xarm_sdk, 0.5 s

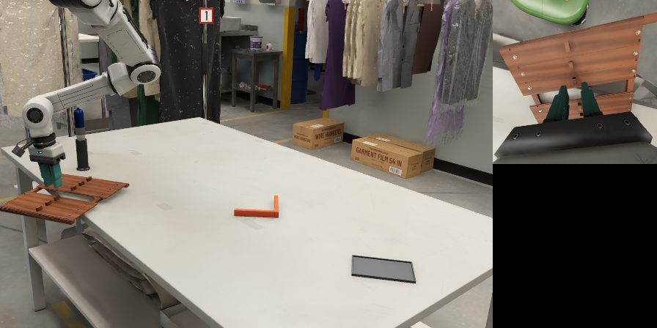R 335 282 66, 11 -1 -99, -44 89 -6, 26. Base. Camera -189 -1248 644, 61 72 -32, 77 -64 3
arm.set_servo_cartesian([335.4, 281.6, 66.0, -176.8, 5.5, -153.3])
arm.set_gripper_position(235)
base.move(0.0, 0.0, 0.0)

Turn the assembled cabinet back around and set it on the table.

arm.set_servo_cartesian([339.2, 282.4, 38.5, -177.1, 5.1, -153.3])
arm.set_gripper_position(199)
